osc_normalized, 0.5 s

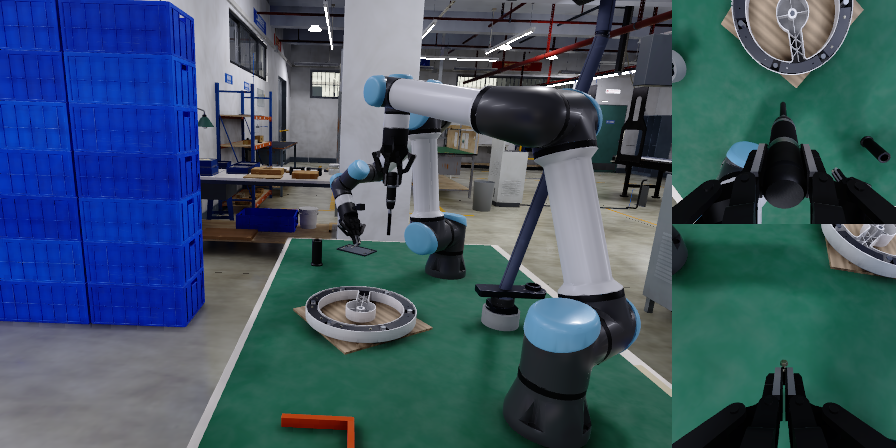R 399 -485 101, -28 63 -72, 83 54 16, 2. L 309 -173 382, 1 -1 -100, 95 -31 1, 29. Camera 462 1150 542, 1 -97 -23, -100 -2 3

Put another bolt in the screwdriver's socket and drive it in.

[0.137, 0.714, 0.130, 0.640, 0.412, -0.281, 1.00, 0.561, -0.443, -0.110, 0.000, 0.000, -0.501, 1.00]
